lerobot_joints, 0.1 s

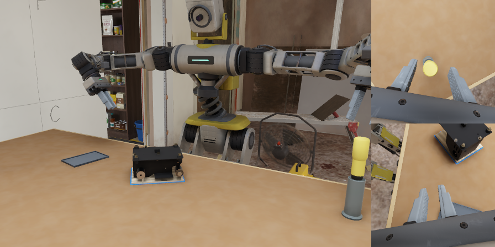R joints 67 77 -65 110 -60 79 -78, 372 -251 199, -7 60 -79, 96 26 11, 20. L joints 80 75 -54 53 90 -100 -62, 433 599 256, 26 -23 -94, -65 -76 0, 56. Torso joints 376. Base. Camera 1280 602 418, -84 -48 -23, -50 87 0
{"right_j1.pos": 67.3, "right_j2.pos": 77.1, "right_j3.pos": -65.0, "right_j4.pos": 109.7, "right_j5.pos": -59.7, "right_j6.pos": 78.9, "right_j7.pos": -78.3, "right_grip.pos": 18, "left_j1.pos": 80.0, "left_j2.pos": 75.4, "left_j3.pos": -54.3, "left_j4.pos": 52.8, "left_j5.pos": 90.4, "left_j6.pos": -100.2, "left_j7.pos": -62.0, "left_grip.pos": 51, "t1.pos": 375.6, "forward.pos": 0.0, "left.pos": 0.0, "turn_left.pos": 0.0}

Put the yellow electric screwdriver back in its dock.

{"done": true}
